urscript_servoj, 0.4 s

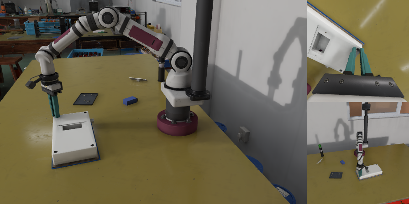R joints 12 54 72 -17 64 114, 493 -101 823, 0 0 -100, 60 -80 0, 12. Camera 314 918 1303, -20 -89 -41, -97 22 0
servoj([0.2037, 0.9343, 1.2582, -0.2950, 1.1173, 1.9881])
rq_move(217)

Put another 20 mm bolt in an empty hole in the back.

servoj([0.2036, 0.8988, 1.2515, -0.3115, 1.1682, 1.9721])
